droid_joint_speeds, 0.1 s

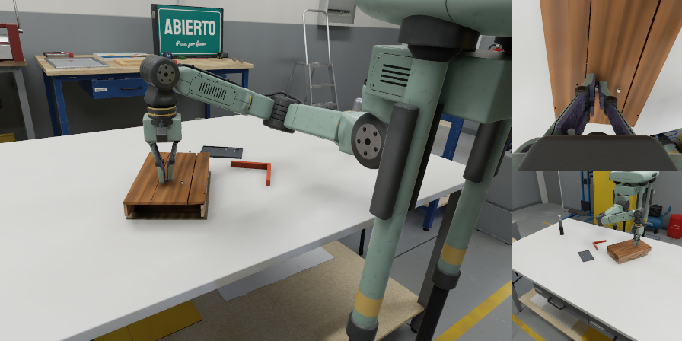R joints 8 81 -71 103 86 -111 115, 605 320 88, -1 -1 -100, -38 -92 1, 5. Torso joints 593. Base. Camera -174 598 460, 75 -53 -40, -56 -83 5

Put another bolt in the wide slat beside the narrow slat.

[0.00, 0.00, 0.00, 0.00, 0.00, 0.00, 0.00, 0.95, 0.000, 0.000, 0.000, 0.00]
